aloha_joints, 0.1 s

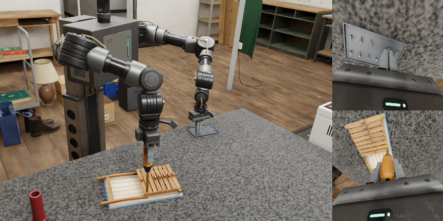R joints 113 40 -129 87 -67 19 -93, 568 -396 199, 0 0 -100, 73 -68 0, 31. L joints 85 20 -116 89 -63 -5 -52, 519 176 15, 0 0 -100, -52 -85 0, 2. Torso joints 732. Base. Camera 1045 -1163 829, -43 79 -44, 87 50 5
[1.476, 0.348, -2.017, 1.561, -1.094, -0.087, -0.905, 0.02, 1.966, 0.703, -2.252, 1.516, -1.165, 0.326, -1.620, 0.28, 0.732, 0.000, 0.000, 0.000]

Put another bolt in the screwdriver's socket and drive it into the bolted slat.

[1.474, 0.346, -2.018, 1.558, -1.093, -0.086, -0.907, 0.03, 1.966, 0.703, -2.250, 1.521, -1.163, 0.318, -1.615, 0.00, 0.732, 0.000, 0.000, 0.000]
